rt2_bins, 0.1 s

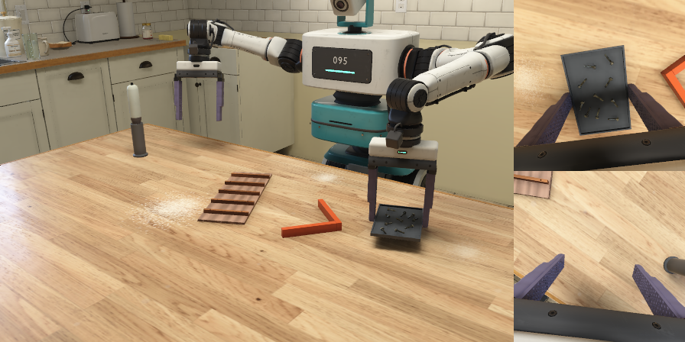R 424 -327 889, 21 11 -97, 46 -89 0, 117. L 542 391 800, 0 0 -100, 35 -94 0, 96. Base. Camera 1455 799 1275, -71 -62 -35, -65 76 -3

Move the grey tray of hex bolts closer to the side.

0 128 128 128 128 128 128 21 122 117 128 128 128 116 84 128 128 128
